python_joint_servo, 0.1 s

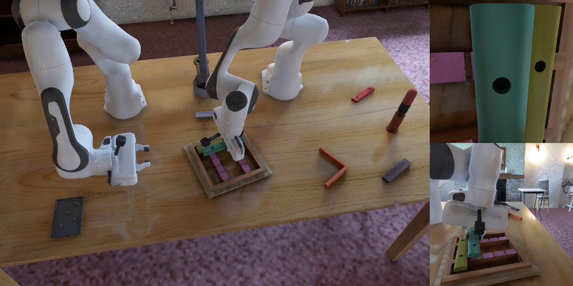R joints -36 26 20 137 70 88 20, 481 -265 166, 0 100 0, 100 0 0, 50. L joints 32 19 11 139 13 30 -45, 389 31 69, -21 -5 -98, -95 -25 21, 31. Camera 1261 -161 1137, -63 11 -77, 16 99 0
right.servo_j([-0.630, 0.459, 0.349, 2.388, 1.219, 1.533, 0.348])
right.gripper.move(0.050)
left.servo_j([0.557, 0.331, 0.189, 2.419, 0.228, 0.527, -0.782])
left.gripper.move(0.031)

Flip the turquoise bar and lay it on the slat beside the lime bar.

left.servo_j([0.554, 0.355, 0.191, 2.416, 0.228, 0.503, -0.793])
left.gripper.move(0.025)
